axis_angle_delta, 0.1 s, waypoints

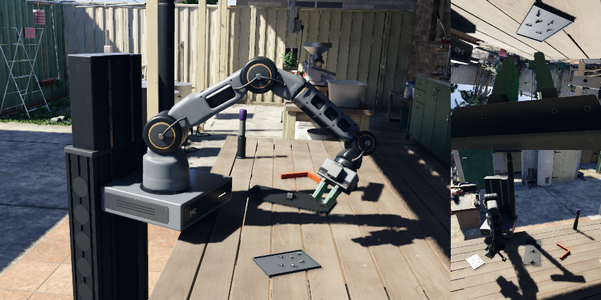R 504 96 139, -34 -56 -76, 94 -20 -28, 24. Base. Camera 817 -1078 571, -45 86 -25, 88 47 3

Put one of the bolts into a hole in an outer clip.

position: 0.2 -3.0 -0.5; rotation: -0.56 -0.14 -0.82 8.9
base: 0.0 0.0 0.0
